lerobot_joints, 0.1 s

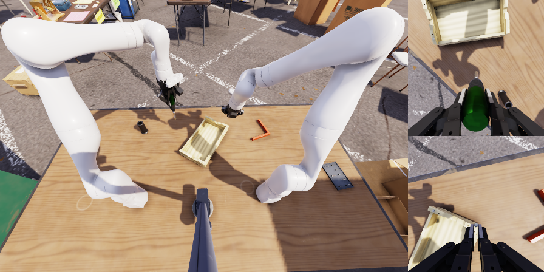R joints -4 25 -37 118 46 32 103, 480 -178 914, 33 2 -95, -18 -98 -8, 6. L joints -7 32 -49 82 24 77 87, 493 152 1028, -1 0 -100, -77 64 0, 33. Camera -90 -2 1573, 54 -2 -84, -3 -100 0
{"right_j1.pos": -3.9, "right_j2.pos": 24.7, "right_j3.pos": -37.3, "right_j4.pos": 117.6, "right_j5.pos": 45.6, "right_j6.pos": 32.5, "right_j7.pos": 103.3, "right_grip.pos": 7, "left_j1.pos": -7.4, "left_j2.pos": 31.8, "left_j3.pos": -49.0, "left_j4.pos": 82.4, "left_j5.pos": 23.8, "left_j6.pos": 76.9, "left_j7.pos": 87.3, "left_grip.pos": 38}

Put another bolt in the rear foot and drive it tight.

{"right_j1.pos": 8.2, "right_j2.pos": 24.7, "right_j3.pos": -29.6, "right_j4.pos": 119.3, "right_j5.pos": 58.2, "right_j6.pos": 30.0, "right_j7.pos": 89.6, "right_grip.pos": 0, "left_j1.pos": -7.4, "left_j2.pos": 31.7, "left_j3.pos": -49.1, "left_j4.pos": 82.3, "left_j5.pos": 23.7, "left_j6.pos": 76.9, "left_j7.pos": 87.3, "left_grip.pos": 0}
